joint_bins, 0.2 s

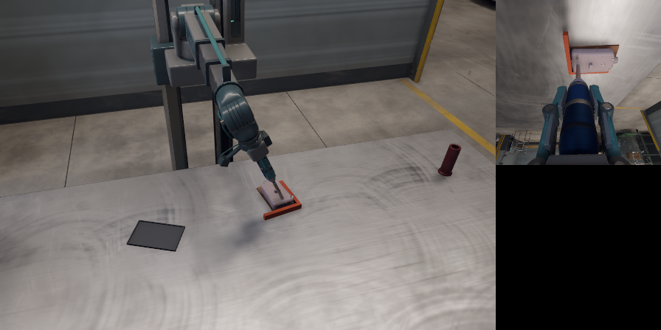R joints 0 89 118 118 23 -93 -100, 728 84 175, -8 40 -91, -98 -17 1, 33. Torso joints 670. Base. Camera 1572 -205 888, -76 21 -62, 26 97 1

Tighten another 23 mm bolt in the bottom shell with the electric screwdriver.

129 130 129 129 126 126 129 1 128 128 128 128
